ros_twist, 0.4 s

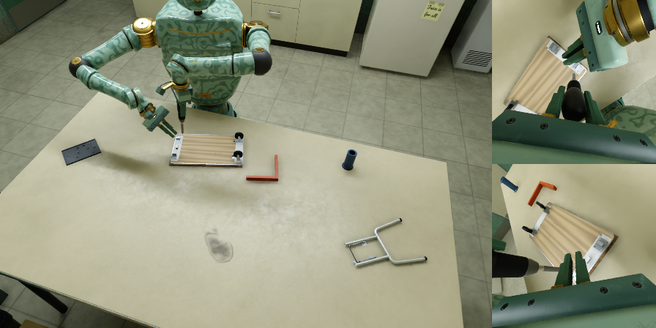R 473 -96 862, 18 67 -72, 73 -58 -36, 7. L 429 -54 956, -3 -12 -99, -89 -45 8, 34. Base. Camera 1477 246 1854, -65 -2 -76, -4 100 1

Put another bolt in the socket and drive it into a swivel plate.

right_twist: {linear: {x: 0.005, y: -0.077, z: -0.007}, angular: {x: -0.01, y: 0.46, z: -0.48}}
right_gripper: {position: 0.009}
left_twist: {linear: {x: -0.036, y: -0.069, z: -0.038}, angular: {x: 0.26, y: -0.06, z: 0.12}}
left_gripper: {position: 0.024}
cmd_vel: {linear: {x: 0.000, y: 0.000}, angular: {z: 0.000}}
